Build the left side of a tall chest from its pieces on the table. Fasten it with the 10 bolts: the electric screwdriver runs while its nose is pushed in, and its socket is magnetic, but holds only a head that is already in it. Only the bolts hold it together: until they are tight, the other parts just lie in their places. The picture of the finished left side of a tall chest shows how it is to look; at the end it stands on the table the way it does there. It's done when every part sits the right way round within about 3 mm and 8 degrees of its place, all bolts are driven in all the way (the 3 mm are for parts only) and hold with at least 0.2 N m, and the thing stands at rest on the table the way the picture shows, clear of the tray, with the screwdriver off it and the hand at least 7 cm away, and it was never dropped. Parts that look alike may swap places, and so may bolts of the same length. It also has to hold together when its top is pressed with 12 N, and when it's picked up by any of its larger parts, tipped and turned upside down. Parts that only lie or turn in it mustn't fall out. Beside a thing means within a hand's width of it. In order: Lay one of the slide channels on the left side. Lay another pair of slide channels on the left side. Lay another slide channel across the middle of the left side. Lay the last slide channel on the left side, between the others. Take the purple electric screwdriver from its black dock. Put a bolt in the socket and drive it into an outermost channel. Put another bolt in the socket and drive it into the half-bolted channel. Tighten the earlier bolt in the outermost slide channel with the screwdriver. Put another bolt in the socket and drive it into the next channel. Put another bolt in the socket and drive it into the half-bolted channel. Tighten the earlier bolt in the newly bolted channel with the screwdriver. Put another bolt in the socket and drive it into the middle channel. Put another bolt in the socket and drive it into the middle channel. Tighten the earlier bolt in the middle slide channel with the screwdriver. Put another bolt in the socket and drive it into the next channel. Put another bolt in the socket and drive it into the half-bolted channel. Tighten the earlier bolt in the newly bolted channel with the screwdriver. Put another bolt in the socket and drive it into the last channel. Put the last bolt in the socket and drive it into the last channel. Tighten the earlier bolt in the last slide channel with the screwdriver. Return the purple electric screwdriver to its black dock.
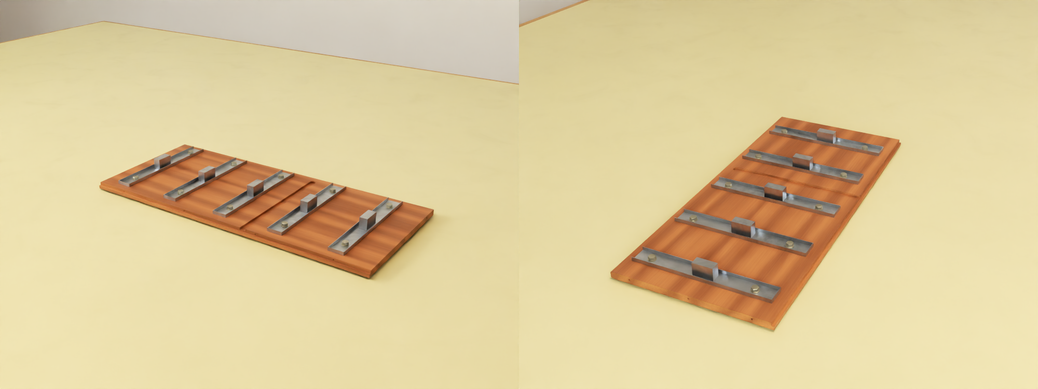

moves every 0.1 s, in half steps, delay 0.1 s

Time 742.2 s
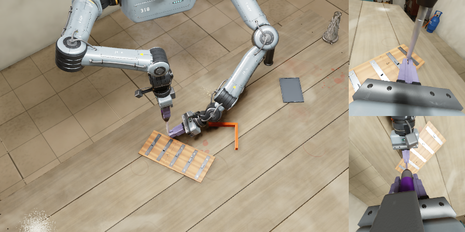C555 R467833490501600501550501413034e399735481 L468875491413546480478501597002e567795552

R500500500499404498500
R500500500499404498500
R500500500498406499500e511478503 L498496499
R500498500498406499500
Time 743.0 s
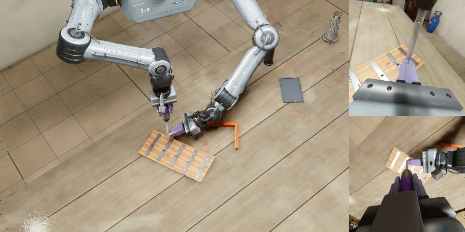C555 R467833491499600501592500538034e404726482 L468874491413545480478501597001e568795552

hold
hold
L500498500
hold
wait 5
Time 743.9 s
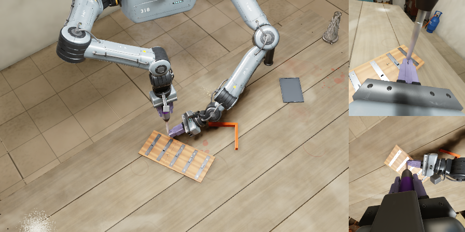C555 R467834491499600501592500539034e404726482 L468874491413545480478501597001e568795552

hold
hold
hold
hold
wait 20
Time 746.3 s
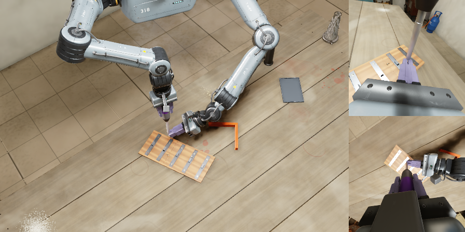C555 R467834491499600501592500539034e404726482 L468874491413545480478501597001e568795552

hold
hold
hold
hold
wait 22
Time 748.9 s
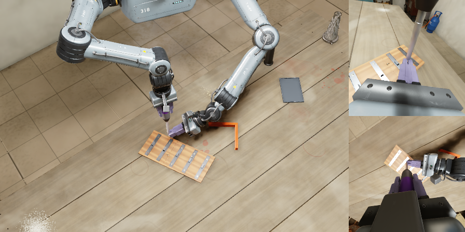C555 R467834491499600501592500539034e404726482 L468874491413545480478501597001e568795552

hold
hold
hold
hold
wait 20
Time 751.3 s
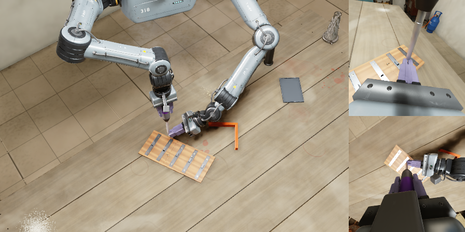C555 R467834491499600501592500539034e404726482 L468874491413545480478501597001e568795552

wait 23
L500500500500500500515
L500500500500500500508
hold
hold
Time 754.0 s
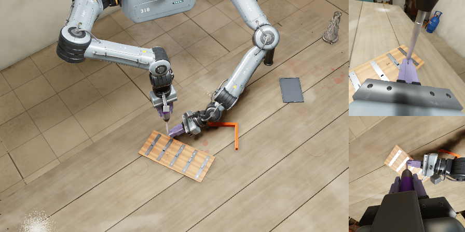C555 R467834491499600501592500539034e404726482 L468874491413545480478501597001e568795552

hold
hold
L506500500
L516498503
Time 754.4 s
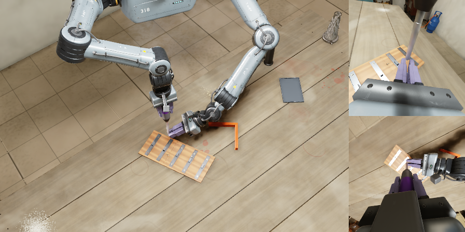C555 R467834491499600501592500539034e404726482 L468874491413545480478501597009e568795552

L530498505502500499500
L544498505508496494500
R499498498500504500500 L547498497516492488505
R497500495500514500500 L537502488527486481500
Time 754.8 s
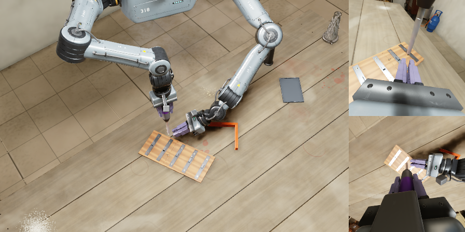C555 R467834491499600501592500539034e403726482 L475874492415549480475497597009e573791553

R493504488500530500500 L523506478537478474500
R489508480500552500500 L519508472543472467500
R485510473500572500500e480516498 L519508470545468463500
R483512468500584500500 L520506468541464462497
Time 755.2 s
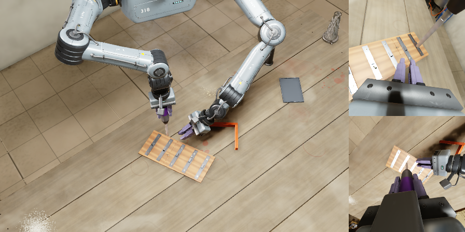C555 R466835487500600501600500508034e400730482 L481875487432571483455478587014e570785545

R482514463500590500500 L519506470537460461500
R480514463500592500500 L519508470535458460500
R481514465500592500500e477522499 L521506471531456459507
R481514465500592500500 L521504471528454456500
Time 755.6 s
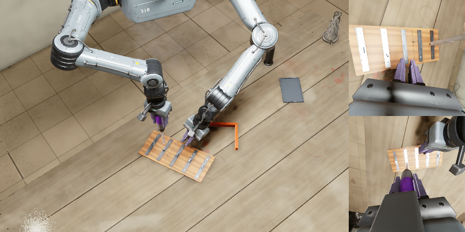C555 R461839478500600501576500435034e394736481 L487877480465593490421476556011e557781534

R485514468500586500500 L521504471524456457500
R486514471500576500500 L518506474518460462500
R491518476500562500500e491516502 L517514480512466468500
R493530483500544500500 L512530489507476477500e422506487
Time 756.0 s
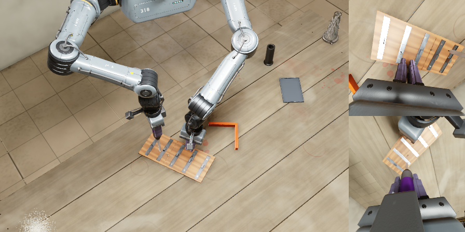C555 R457842472501600501532500405034e391741482 L490878474492600497405493529011e537779526

R495534490500528500500 L506538495504488487500
R497530495 L502534494
R500522500500502500500 L500528500
R502506501
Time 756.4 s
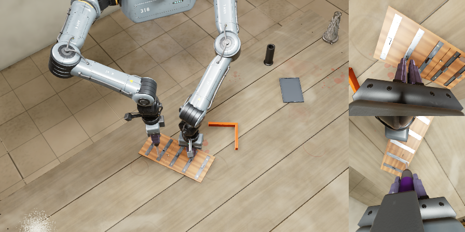C555 R456850470501600501514500401034e392744481 L492886473501600499402501521011e527781526

L499500498498498499500
hold
L500500500500500500500
hold
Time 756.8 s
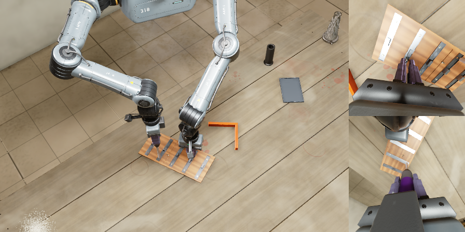C555 R456850470501600500514500401034e392744481 L492886473501600499402501520011e527781526

L501500498
hold
hold
hold
hold
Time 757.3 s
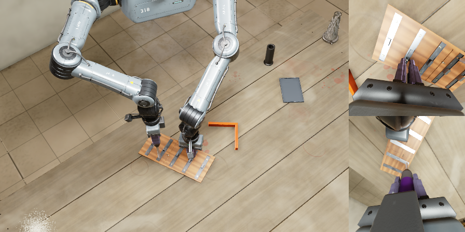C555 R456850470501600500514500401034e392744481 L492886473501600499402501520011e527781526

hold
hold
hold
hold
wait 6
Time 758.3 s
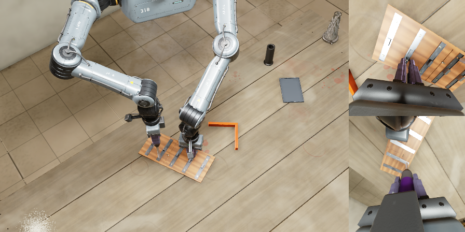C555 R456850470501600500514500401034e392744481 L492886473501600499402501520011e527781526

hold
hold
hold
hold
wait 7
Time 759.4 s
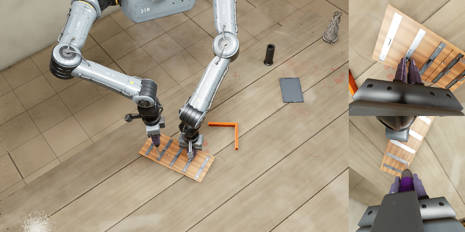C555 R456850470501600500514500401034e392744481 L492886473501600499402501520011e527781526

hold
hold
hold
hold
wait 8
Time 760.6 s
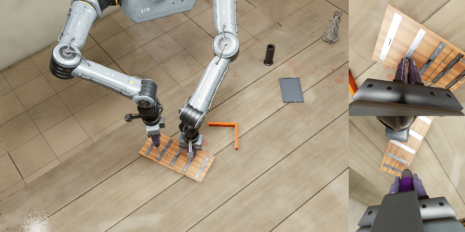C555 R456850470501600500514500401034e392744481 L492886473501600499402501520011e527781526

hold
hold
hold
hold
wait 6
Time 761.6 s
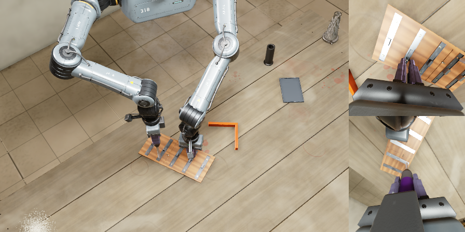C555 R456850470501600500514500401034e392744481 L492886473501600499402501520011e527781526

hold
hold
hold
hold
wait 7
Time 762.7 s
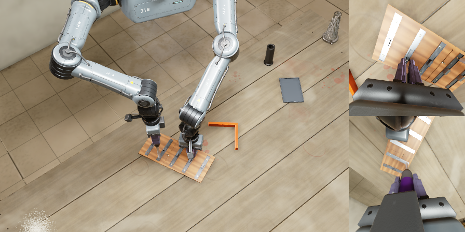C555 R456850470501600500514500401034e392744481 L492886473501600499402501520011e527781526

hold
hold
hold
hold
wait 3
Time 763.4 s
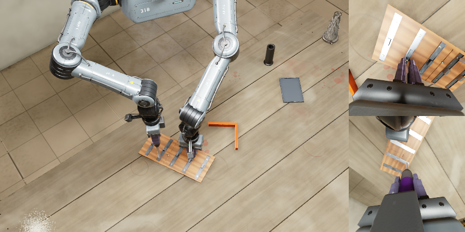C555 R456850470501600500514500401034e392744481 L492886473501600499402501520011e527781526

hold
hold
hold
hold
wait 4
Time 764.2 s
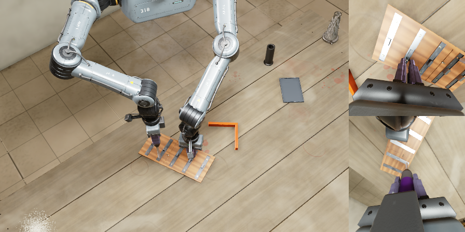C555 R456850470501600500514500401034e392744481 L492886473501600499402501520011e527781526

hold
hold
hold
hold
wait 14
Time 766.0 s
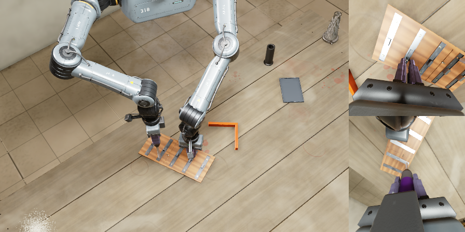C555 R456850470501600500514500401034e392744481 L492886473501600499402501520011e527781526

hold
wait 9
L500500500
R500502500 L500502500
R500504500 L500506500
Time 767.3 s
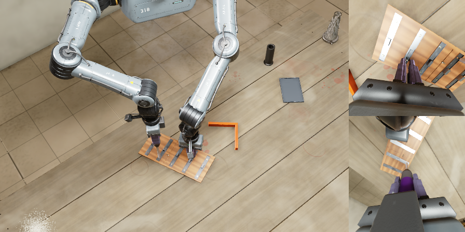C555 R456850470501600500514500401034e392745481 L492886473501600499402501520011e527781526

R498504501 L500508500
R498504501 L500510500
L500510500
R501500498 L500506500
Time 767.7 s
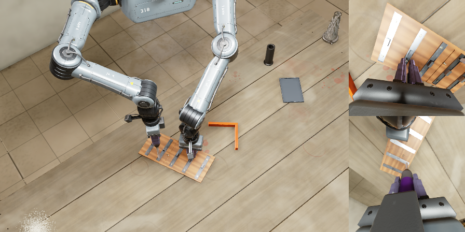C555 R456852470501600501514500401034e392745481 L492889473501600499402501520011e526782527

L500502500
R502498501
hold
hold
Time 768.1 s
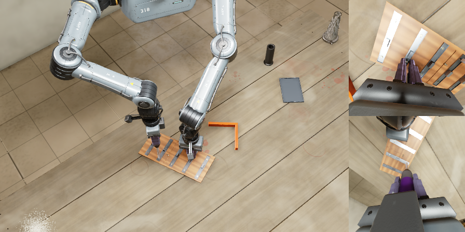C555 R456852470501600500514500401034e392745481 L492889473501600499402501520011e525782527

R500500500
hold
hold
hold
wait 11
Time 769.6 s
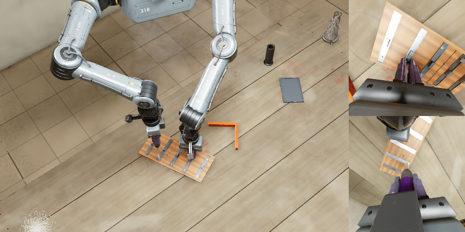C555 R456852470501600500514500401034e392745481 L492889473501600499402501520011e525782527

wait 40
R501500498
L500502500
R501500498
R499500498
R501500498
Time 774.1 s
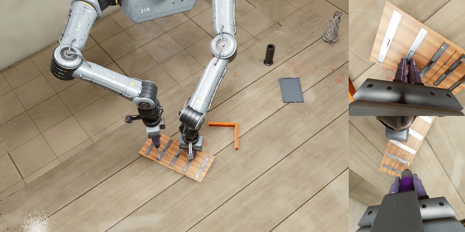C555 R456852470501600501514500401034e392746481 L492889473501600499402501520011e525782527

hold
L500502500
R502498501
L500502500
hold
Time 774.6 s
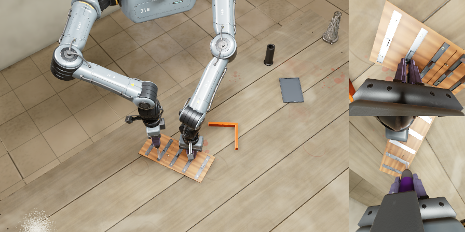C555 R456853470501600500514500401034e393746481 L492889473501600499402501520011e525783527

R499500502
R498500499 L500502500
R498500499501500498500
hold
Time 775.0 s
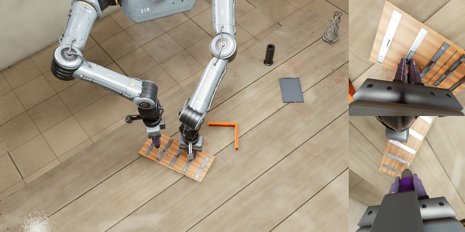C555 R456853470501600501514500401034e392746481 L492889473501600499402501520011e525783527

hold
R502500501 L500502500500500500489
hold
hold
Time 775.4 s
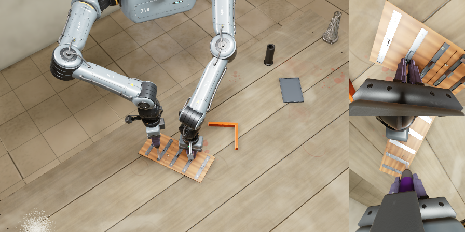C555 R456853470501600500514500401034e392746481 L492889473501600499402501520011e525783527

hold
hold
hold
hold
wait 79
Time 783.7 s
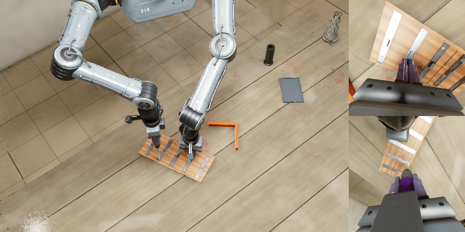C555 R456853470501600500514500401034e392746481 L492889473501600499402501520006e525783527

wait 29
L500498500
L500488500
L506472502
L512456508
L528456519
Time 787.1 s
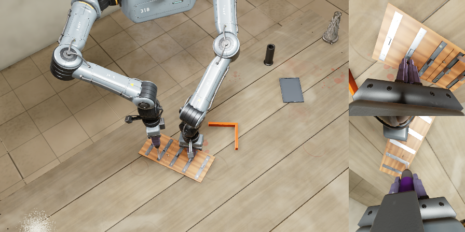C555 R456853470501600500514500401034e392746481 L493883474501600499402501520006e531780526

L548474535
L565490549
L575498556
L578500559
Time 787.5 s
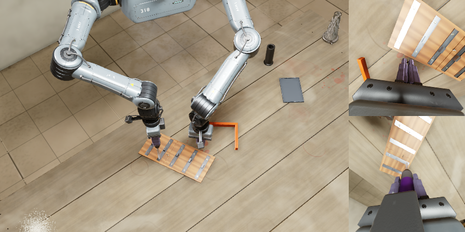C555 R456853470501600500514500401034e392746481 L506880484501600498402501520006e552778531

L580502560
L581502558
L581502558
L580502560
